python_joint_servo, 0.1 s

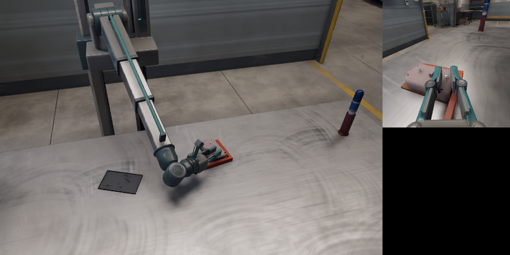R joints -11 69 202 200 75 -105 66, 729 340 63, -50 85 -14, 86 50 0, 16. Torso joints 670. Base. Camera 1572 5 888, -76 21 -62, 26 97 1
arm.servo_j([-0.185, 1.209, 0.202, 0.200, 1.302, -1.829, 1.153])
arm.gripper.move(0.016)
torso.move(0.670)
base.move(0.000, 0.000, 0.000)

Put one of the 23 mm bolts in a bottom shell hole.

pass
